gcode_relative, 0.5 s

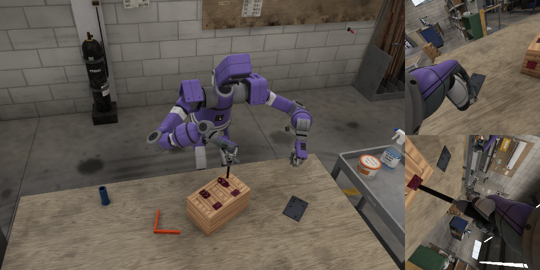R 573 -120 375, 93 -16 -33, 14 99 -7, 0, tips 65 96 78, 21 30 73, 5 27 61, -12 25 59. L 480 281 192, 0 -27 -96, -100 8 -2, 0, tips 18 -40 106, 19 -54 107, 7 -44 64, -10 -42 56. Base. Camera 1486 -541 1386, -73 22 -64, 26 96 3

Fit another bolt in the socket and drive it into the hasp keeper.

T1 G91 G1 X-9.9 Y20.4 Z-0.1 A0.7 B3.6 C-4.1 S0.0
T2 G91 G1 X0.3 Y-0.1 Z2.5
